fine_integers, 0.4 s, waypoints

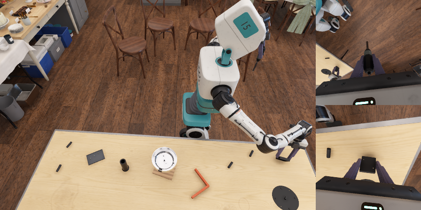R 501 -368 809, -11 -29 -95, 97 -26 -3, 57. L 394 248 1150, 26 -15 -95, 50 87 0, 30. Base. Camera -233 -962 2026, -7 63 -77, 100 7 -3
50087,-36804,80900,23313,18041,-4012,5718,39420,24788,114955,7329,27433,-1174,2973,0,0,0

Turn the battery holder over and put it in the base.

50117,-36402,80491,20762,15574,-7825,5425,39394,24790,115031,7315,27438,-1194,0,-1,1,0
